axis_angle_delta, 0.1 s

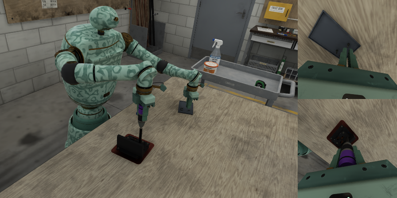R 607 -271 220, 0 0 -100, 90 -44 0, 35. L 644 228 42, 0 0 -100, 78 -62 0, 7. Base. Camera 1030 -970 784, -43 75 -50, 84 53 9

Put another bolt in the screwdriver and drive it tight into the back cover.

right position: 0.0 0.0 0.1; gripper: 2.5
left position: 0.0 0.0 0.0; gripper: 0.8
base: 0.0 0.0 0.0
